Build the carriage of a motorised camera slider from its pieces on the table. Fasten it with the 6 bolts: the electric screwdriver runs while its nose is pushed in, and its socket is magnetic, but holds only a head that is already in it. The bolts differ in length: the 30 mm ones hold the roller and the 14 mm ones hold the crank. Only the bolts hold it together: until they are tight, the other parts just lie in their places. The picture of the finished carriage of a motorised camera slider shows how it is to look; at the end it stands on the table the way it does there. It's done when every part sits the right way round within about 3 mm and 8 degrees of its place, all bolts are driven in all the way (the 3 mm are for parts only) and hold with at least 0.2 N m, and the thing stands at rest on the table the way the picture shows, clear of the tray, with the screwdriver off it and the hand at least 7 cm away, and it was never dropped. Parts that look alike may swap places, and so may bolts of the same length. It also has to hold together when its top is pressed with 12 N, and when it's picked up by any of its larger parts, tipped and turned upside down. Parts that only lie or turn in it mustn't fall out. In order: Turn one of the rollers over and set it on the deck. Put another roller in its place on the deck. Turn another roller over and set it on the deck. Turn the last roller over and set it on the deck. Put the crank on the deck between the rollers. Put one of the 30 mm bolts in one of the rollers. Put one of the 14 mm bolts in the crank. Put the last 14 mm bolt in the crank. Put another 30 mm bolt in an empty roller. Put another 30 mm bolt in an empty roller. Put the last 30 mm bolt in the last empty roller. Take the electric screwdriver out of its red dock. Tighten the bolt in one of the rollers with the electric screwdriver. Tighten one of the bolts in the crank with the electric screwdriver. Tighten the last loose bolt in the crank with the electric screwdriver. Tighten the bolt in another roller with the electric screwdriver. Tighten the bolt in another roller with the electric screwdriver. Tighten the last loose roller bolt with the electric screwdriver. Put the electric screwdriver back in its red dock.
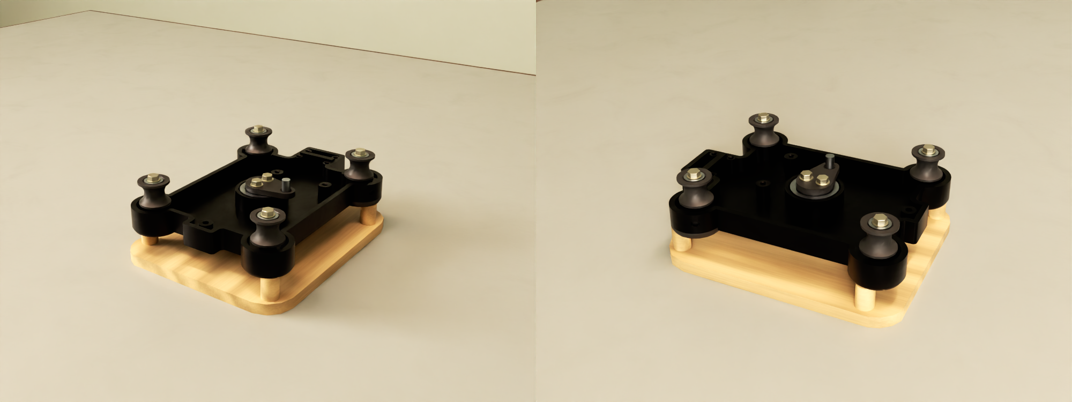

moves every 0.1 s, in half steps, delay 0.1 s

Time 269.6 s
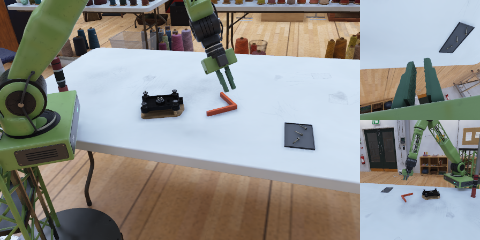C531 R538630501533585459593478529017e472471510

R555500466482532497500
R553504467482534497500
R552506468485536498500
R552510468487536501500
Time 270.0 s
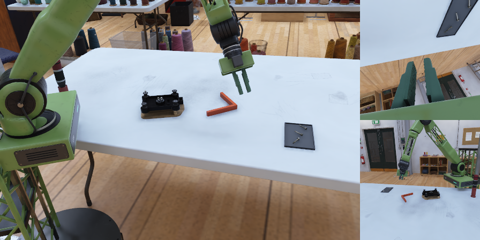C531 R549630494523578442597478508017e482480511

R549512468489534502500
R546516468490534504500
R543518468493536504500
R543522470494536505500
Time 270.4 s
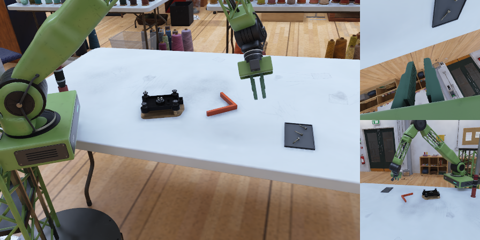C531 R560633487504573432596479483017e495491510

R540524473495536507500
R539528474497536508500
R537532478498536510500
R535536480501534510500
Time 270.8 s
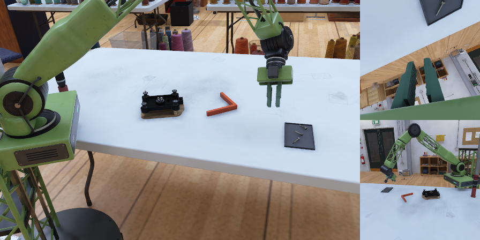C531 R569638481481570431589482458016e507505506

R534536478504534510500
R536538474506534513500
R540548476506532513500
R546556473508528509500
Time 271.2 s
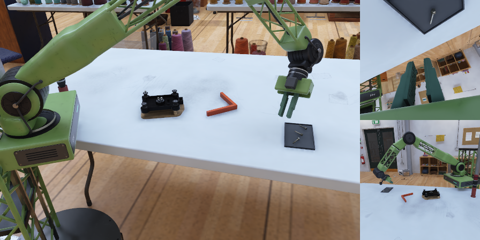C531 R576645476458569441576491436016e520522498

R546558473508524506500
R531552481504514505500
R515540493
R504518499
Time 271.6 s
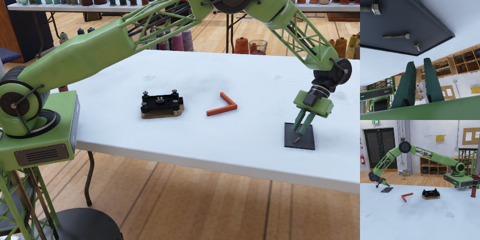C531 R585658470445568452564499423017e530542490

hold
hold
R498500501
hold
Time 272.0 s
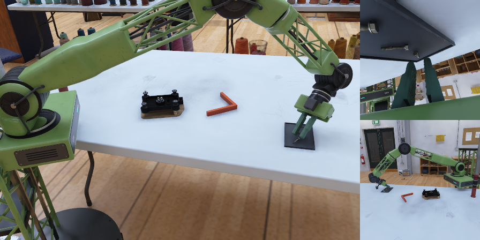C531 R585660470445568452564498423017e531544490

hold
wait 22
R501506502500500500503
R503514503500500500503
R503520503500500500497
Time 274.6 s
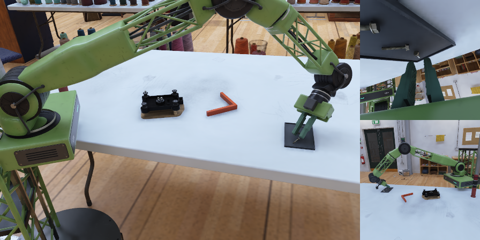C531 R586661471445568452564498423020e531545490

R501516502
R500510500
R500504500
hold
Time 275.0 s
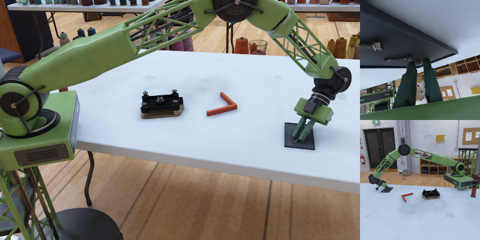C531 R586664471445568452564498423014e532547491

R500500500500500500486
hold
hold
hold
